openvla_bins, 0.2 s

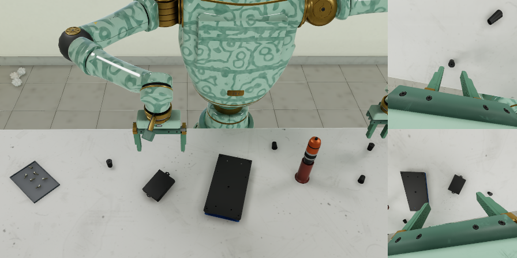R -91 48 1030, -1 69 72, -100 0 -2, 110. L 633 18 1282, -1 69 73, -100 0 -2, 40. Base. Camera 1772, 1 -69 -72

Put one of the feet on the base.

128 128 128 128 128 128 255 128 135 136 128 128 128 93 128 128 128
